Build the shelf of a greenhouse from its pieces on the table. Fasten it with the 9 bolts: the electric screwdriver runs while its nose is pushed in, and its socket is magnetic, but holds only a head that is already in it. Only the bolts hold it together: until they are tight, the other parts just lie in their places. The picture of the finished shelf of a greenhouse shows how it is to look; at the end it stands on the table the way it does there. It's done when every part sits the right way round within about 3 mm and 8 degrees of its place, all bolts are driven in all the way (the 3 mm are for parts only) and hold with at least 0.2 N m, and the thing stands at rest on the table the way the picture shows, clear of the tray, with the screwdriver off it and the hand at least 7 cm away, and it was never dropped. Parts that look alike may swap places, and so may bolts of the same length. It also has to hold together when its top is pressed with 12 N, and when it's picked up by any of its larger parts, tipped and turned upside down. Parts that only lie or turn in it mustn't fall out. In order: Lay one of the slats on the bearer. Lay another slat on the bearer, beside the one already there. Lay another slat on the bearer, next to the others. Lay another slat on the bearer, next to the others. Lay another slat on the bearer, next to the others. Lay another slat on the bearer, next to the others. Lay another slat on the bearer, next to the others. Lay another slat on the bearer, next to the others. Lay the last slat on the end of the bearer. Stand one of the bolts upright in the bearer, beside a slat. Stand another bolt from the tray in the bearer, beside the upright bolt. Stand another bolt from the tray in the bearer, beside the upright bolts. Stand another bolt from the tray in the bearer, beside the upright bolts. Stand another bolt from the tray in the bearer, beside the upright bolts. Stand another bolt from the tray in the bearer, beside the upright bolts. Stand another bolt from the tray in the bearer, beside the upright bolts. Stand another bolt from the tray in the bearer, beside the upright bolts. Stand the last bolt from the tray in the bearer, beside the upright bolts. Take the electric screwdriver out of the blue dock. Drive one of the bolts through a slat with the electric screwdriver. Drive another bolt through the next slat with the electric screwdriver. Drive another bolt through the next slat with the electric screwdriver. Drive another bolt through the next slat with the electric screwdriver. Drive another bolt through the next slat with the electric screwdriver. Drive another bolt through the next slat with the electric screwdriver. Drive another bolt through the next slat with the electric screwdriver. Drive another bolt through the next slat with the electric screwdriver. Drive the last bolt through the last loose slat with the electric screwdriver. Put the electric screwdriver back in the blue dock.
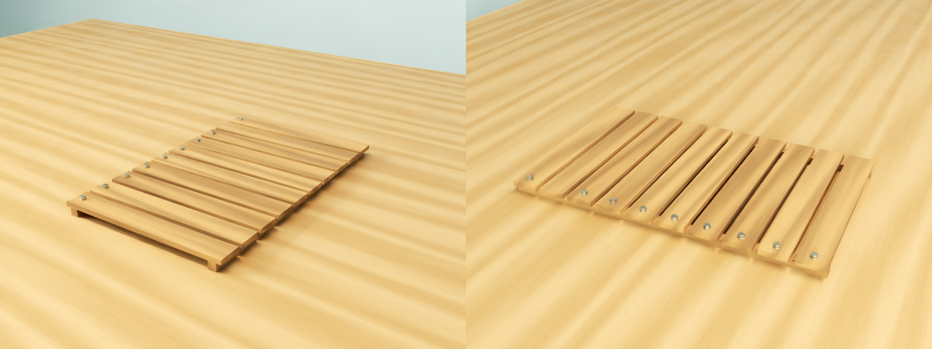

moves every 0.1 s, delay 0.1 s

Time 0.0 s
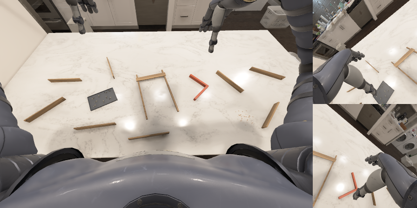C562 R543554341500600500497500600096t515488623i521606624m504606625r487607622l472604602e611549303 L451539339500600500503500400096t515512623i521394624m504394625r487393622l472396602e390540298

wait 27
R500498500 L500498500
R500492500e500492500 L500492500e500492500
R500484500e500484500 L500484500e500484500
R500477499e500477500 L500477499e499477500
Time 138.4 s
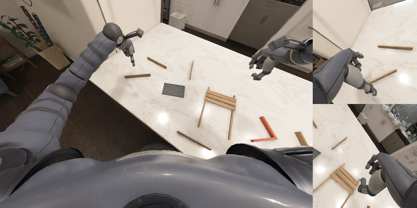C562 R598582329500600500517499599017t517525607i517569608m507544574r490540566l478539559e638567245 L465608385514599502512500401073t515512623i516395624m505453591r489457590l477451597e409586302

Lm500501494l500500486
Lm500500495r500499495l501500495
L500502500l501499497
L500508500r500500498l501500499
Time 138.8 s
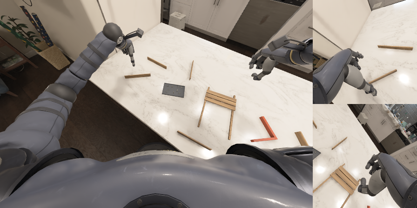C562 R598582329500600500517499599017t517525607i517569608m507544574r490540566l478539559e638567245 L465608385514599502512500401072t515512623i515394624m506457576r490460569l479462562e409586302

L499518500t500494502i500506502r500500499l500499499
L498529500t500488502i500511502
L498540499t500489501i500512501
L498548500t500490499i500511497
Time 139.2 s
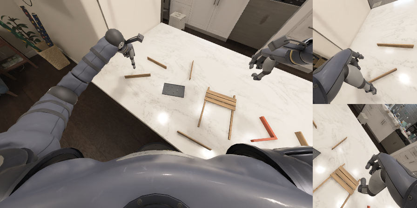C562 R598582329500600500517499599017t517525607i517569608m507544574r490540566l478539559e638567245 L465617385514599502512500401059t515504625i515404626m506456574r490460566l479461560e409591299

L499549500t500492495i500510491
L499541500t500490489i501513482
L500529500t501488483i501511485
L501517501t501490487i501510492
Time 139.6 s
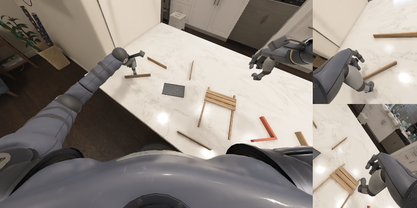C562 R598582329500600500517499599017t517525607i517569608m507544574r490540566l478539559e638567245 L464634385514599501512500401040t516493620i516418616m506456574r490460566l479461560e411597296

L501509501t501488492i501510498
L500503500t500490497i501511500
Lt501489499i501505500
Lt500495500i500501500
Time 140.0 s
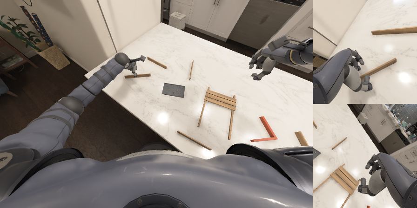C562 R598582329500600500517499599017t517525607i517569608m507544574r490540566l478539559e638567245 L465640385514599502512500401019t517478607i517432608m506456574r490460566l479461560e412599295

Lt500499499i501506498m500500498r500500498l500500498
Lt500492496i502514494m500500497r500500497l500500497
Lt502483492i504520489m500500497r500500497l501500497
Lt502484494i503513493m500500497r500500497l501499497
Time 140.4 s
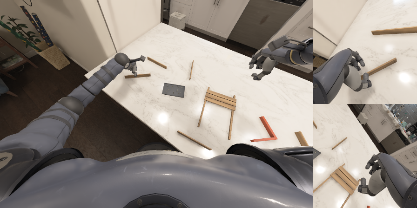C562 R598582329500600500517499599017t517525607i517569608m507544574r490540566l478539559e638567245 L464639385514599502512500401008t517471605i519440605m506456572r490460565l479461558e412599295

Lt500505503i498489506m500500502r500500502l500500502
Lm500500504r500500502
Lt499509504l500500503
Lr500500502
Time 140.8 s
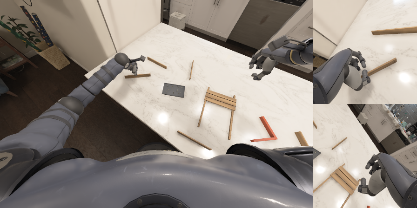C562 R598582329500600500517499599017t517525607i517569608m507544574r490540566l478539559e638567245 L464639385514599502512500401003t518467604i520440607m506457573r490460565l479461558e412599295

hold
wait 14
L500501500
L501505500
L503510499
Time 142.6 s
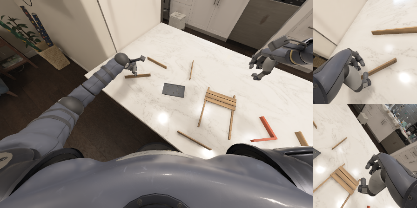C562 R598582329500600500517499599017t517525607i517569608m507544574r490540566l478539559e638567245 L465640385514599502512500401009t517470606i518436608m506456574r490460566l479461559e412599295

L503516499
L502520499
L501518499
L500512500t500498500i500502500
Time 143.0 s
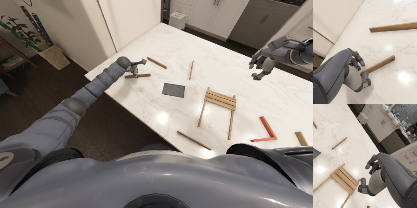C562 R598582329500600500517499599017t517525607i517569608m507544574r490540566l478539559e638567245 L466647385514599502512500401009t517470606i518436608m506456574r490460566l479461559e414602294

L501506499i500502499m500500499r500500499
L501502496t500497499i500504499m500500497r500500497l500500497
L500500495t501496498i501504498m500500497
L500500495m500500497r500500497
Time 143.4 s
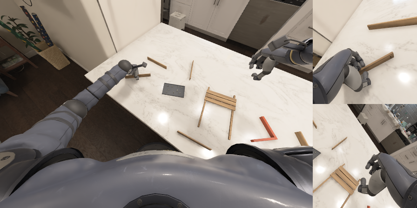C562 R598582329500600500517499599017t517525607i517569608m507544574r490540566l478539559e638567245 L466649384514599502512500401006t517468606i518438607m506457573r490460565l479461559e414602293

L500499496t500497499i500503499m500500497r500500497l501499498
L500499496t500498500i500502500l501500498e496499501
L500500497500499499500t500500501i500500501m500500499r500500499l500500499
L500501497500500496500t500504502i500496501m500500502r500500502l500500502
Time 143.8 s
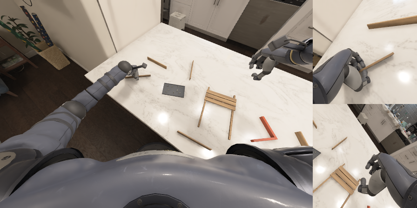C562 R598582329500600500517499599017t517525607i517569608m507544574r490540566l478539559e638567245 L466649382514599502512500401000t518464604i519442606m506457569r491460561l479460555e413602292

L499503497500500493500t500508502i499491501m500501504r499499504l500501504
L499504497501500492500t500505501i499496501
L499505498501500490500t499509501i498492501m500499503r500500502l500500502
L499505499501500489500t499504500i499497500m500499502r500500501l500500501
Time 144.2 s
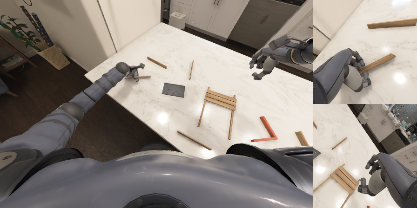C562 R598582329500600501517499599017t517525607i517569608m507544574r490540566l478539559e638567245 L466649381522598503513500401009t518471606i518435607m506457572r490459565l479461559e410603290

L499506499501500490500t499507501i499493500
L499506500501500492500t499504500r500500501
L499504500501500495500
hold
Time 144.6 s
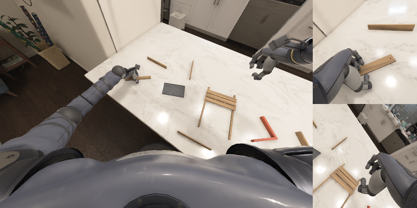C562 R598582329500600500517499599017t517525607i517569608m507544574r490540566l478539559e638567245 L466651381536593504512499401020t517478607i517428608m506457574r490459566l479461559e408605286

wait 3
Lt499501500
hold
Lt500499500i500502500
Lt500496500i500505500
Lt501493500i501507500
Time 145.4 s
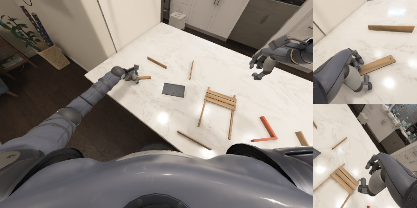C562 R598582329500600500517499599017t517525607i517569608m507544574r490540566l478539559e638567245 L466652381537593504512500401021t517478606i517429607m506457574r490460566l479461559e408606286

Li500501500
Lt500498499i500502499m500500499r500500499l500500499
Lt500497499i501504498m500500497r500500497l500500497
Ll501500497
Lm500500497r500500497
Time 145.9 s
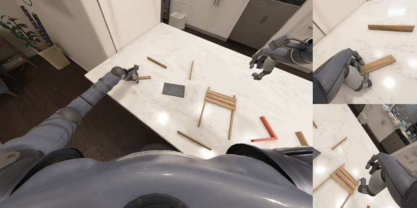C562 R598582329500600500517499599017t517525607i517569608m507544574r490540566l478539559e638567245 L466652381537593504512500401012t518472605i518434606m506456572r490459564l479461558e408606286

Lt499496499i500504499m500500497r500500497l501499498
Lm500500497l500500498
Lt500496499i501505499m500500497r500500497l500500498
Lt500496499i501505499m500500497l500500498
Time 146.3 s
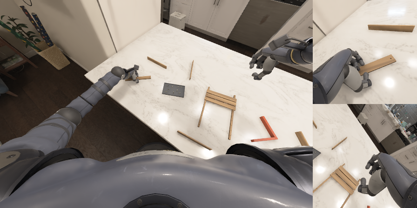C562 R598582329500600501517499599017t517525607i517569608m507544574r490540566l478539559e638567246 L466652381537593504512500401011t518472606i518434607m506456569r490459561l480461555e408606286

Lm500500497r500499497l500499498
Lm500500497l500499498
L500500500m500500497r500499497
L500499500m500499498l500499499
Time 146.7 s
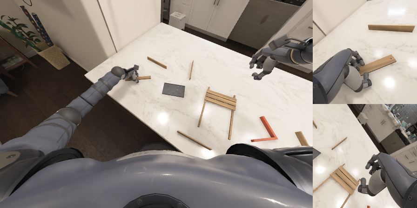C562 R598582329500600501517499599017t517525607i517569608m507544574r490540566l478539559e638567246 L466652381537593504512500401011t518472606i518434607m506456565r490459558l479460553e408606286

L500494500r500499498
L500486500t500495498i501506498m500499499l500499499
L499477500r499499499
L500469500
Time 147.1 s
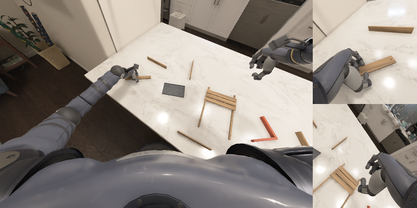C562 R598582329500600500517499599017t517525607i517569608m507544574r490540566l478539559e638567245 L466648381537593504512500401012t518472606i518435607m506455563r490458556l479459551e407604286

L501470500
L502478500r500499500
L501489500
hold
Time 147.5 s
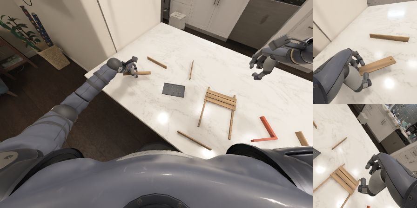C562 R598582329500600500517499599017t517525607i517569608m507544574r490540566l478539559e638567245 L467637381537593504512500401012t518472606i518435608m506455563r490457556l479458551e405602288

hold
hold
hold
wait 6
R501500499500501500500 L502500500 B502500495
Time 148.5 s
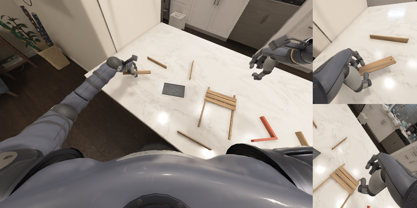C562 R598582329500600500517499599017t517525607i517569608m507544574r490540566l478539559e638567245 L467637381537593504512500401012t518472606i518435608m506455563r490457556l479458551e405602288

R505500495500502500500 L507500502500501500500 B507500485
R511500490499503500500 L517500504500503500500e509497509 B513500472
R517501486499504500500 L526500506500505500500 B518499461
R519502484500505500500 L529501506500505500500 B522499451
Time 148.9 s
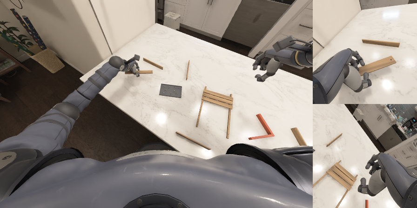C562 R601582326500600500520500598017t517525607i517569608m507544574r490540566l478539559e637571246 L472637382538593504509500400012t518472606i518435608m506455563r490457556l479458551e407601288

R517501483500505500500e493522488 L528500505500505500500 B526499443
R514500484500504500500 L524499503500504501500 B530498435
R512500485499504500500 L521500502500504500500 B533498427
R512501487499504500500 L520500503500504500500 B535498424
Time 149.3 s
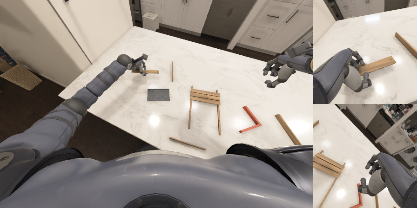C562 R608582319500600501527499596017t517525607i517569608m507544574r490540566l478539559e633581242 L482637384537593501503500400012t518472606i518435608m506455563r490457556l479458551e413601291

R509500491 L515501502 B536497422
R506500493500502499500 L511499501500501500500 B536497419
R504500495 L507499500500501500500 B536497421
R500500499500500500500 L500499499t501494498 B535497426
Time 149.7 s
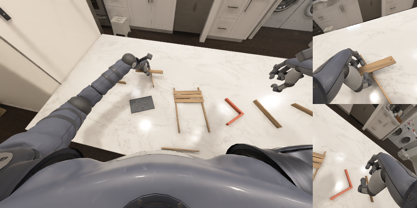C562 R611582315501600500531500595017t517525607i517569608m507544574r490540566l478539559e631586239 L488637384537593499499499400012t518472606i518435607m506455563r490457556l479458551e417601292

R497500503 L494500499501499500500 B533498430
R495499506500498500500 L490500499500498500500i500505498 B529498437
R493499508500497500500 L487500498500498500500 B526498443
R491499510500497500500 L485499497500497500500 B522499452
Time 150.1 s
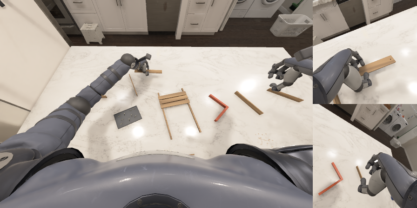C562 R610582317500600500529500596017t517525607i517569608m507544574r490540566l478539559e632585239 L486637384537593500500499400012t518472607i518435607m506455563r490457556l479458551e416601293

R488499513500497500500 L480499497500496500500 B517499464
R484499516500496500500 L475500496500495499500 B511499475
R483499516501495500500 L472500495500495500500 B506499485
R483499515501495500500 L473499494500496500500 B502499490
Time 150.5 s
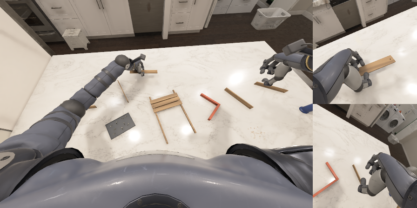C562 R604582323500600499524501597017t517525607i517569608m507544574r490540566l478539559e635578241 L477637382538593502507499400012t518472607i517435607m506455563r490457556l479458551e412601292

R490499509 L483498496 B500499481
R503499497500501500500 L504500500500501500500e500498502 B499499463
R517501484500504500500 L527500504500504500500 B500499447
R523502478501506501500 L537499505500506500500 B500499439
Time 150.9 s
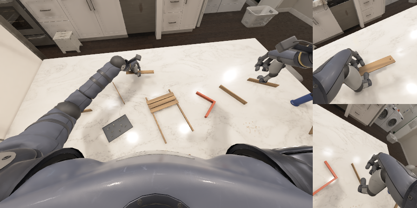C562 R603581325501600500522500598017t517525607i517569608m507544574r490540566l479539559e637573246 L474637382538593502508499400012t518472607i517435607m506455563r490457556l479458551e408601289

R519501482500505501500e492522488 L530498504500505500500 B500499439
B499499446
R495498502500499499500 L493499499501499500500 B500499460
R485499513500496499500 L476501497500496500500 B500499478
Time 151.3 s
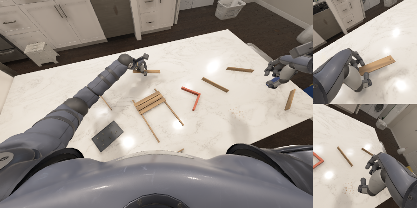C562 R608582319500600500527500596017t517525607i517569608m507544574r490540566l478539559e632582242 L482637384538593500502499400011t518471607i517435607m506455563r490457556l479458551e414601294

R478500522500494499500 L464501495500494500500
R476500524500494500500 L462501494500493500500
R480499517500495500500 L471500494500495500500t500494497
R489499509 L485499496500497500500
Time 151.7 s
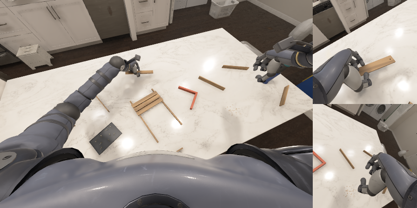C562 R599582328501600500518500598017t517525607i517569608m507544574r490540566l478539559e638568245 L468637381537593504511500401011t518471606i517435607m506455563r490457556l479458551e407602289

R497500504 L495500499
hold
hold
hold
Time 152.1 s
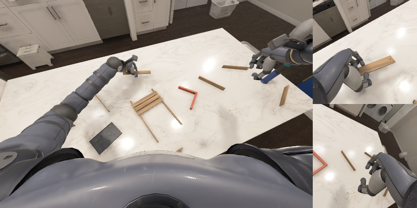C562 R598582329500600500518500598017t517525607i517569608m507544574r490540566l478539559e638566245 L467637381537593504513500401011t518471606i517435608m506455563r490457556l479458551e405602288

L499499499
hold
L500500500 B500500500
hold
hold
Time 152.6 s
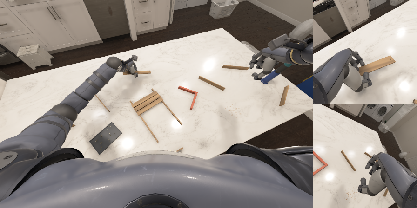C562 R598582329500600500518500598017t517525607i517569608m507544574r490540566l478539559e638566245 L467637381537593504513500401011t518471606i517435608m506455563r490457556l479458551e405602288

L500500500t499495498
hold
hold
hold
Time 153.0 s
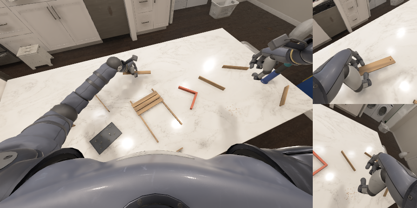C562 R598582329500600500518500598017t517525607i517569608m507544574r490540566l478539559e638566245 L467637381537593504513500401011t518471606i517435608m506455563r490457556l479458551e406602288

hold
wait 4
Lt501495498
hold
hold
